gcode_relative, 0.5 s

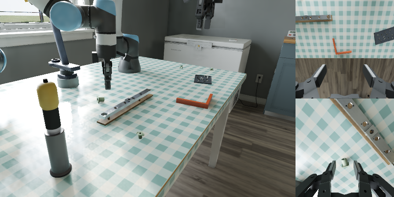R 296 -28 86, -1 -1 -100, 73 -69 0, 45. L 578 226 306, 0 0 -100, 0 100 0, 85. Camera 843 -585 342, -49 78 -39, 84 54 3

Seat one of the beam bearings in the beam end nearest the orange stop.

T1 G91 G1 X-14.3 Y-10.7 Z-25.0 A-4.1 B4.0 C13.7 S38.4
